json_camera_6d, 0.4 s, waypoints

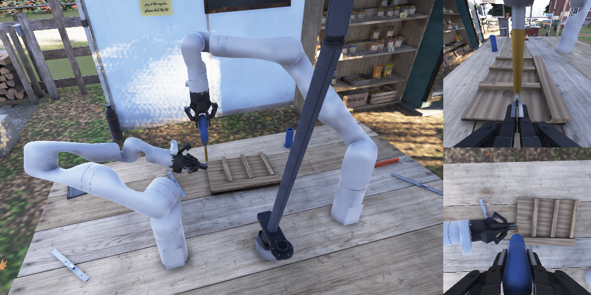R -76 -100 1101, 6 82 57, 98 -17 14, 32. L -89 83 1218, 89 24 38, 21 54 -82, 2. Camera 1596, -5 -83 -56
{"right": {"position": [-0.076, -0.100, 1.101], "rotation": [-0.210, -0.543, 0.813, 0.976, -0.168, 0.140], "gripper": 0.032}, "left": {"position": [-0.089, 0.083, 1.218], "rotation": [0.398, -0.811, -0.429, 0.209, 0.535, -0.819], "gripper": 0.002}}

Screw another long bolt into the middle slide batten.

{"right": {"position": [-0.075, -0.088, 1.108], "rotation": [-0.210, -0.544, 0.813, 0.976, -0.165, 0.141], "gripper": 0.022}, "left": {"position": [-0.089, 0.083, 1.218], "rotation": [0.398, -0.811, -0.429, 0.209, 0.535, -0.818], "gripper": 0.000}}
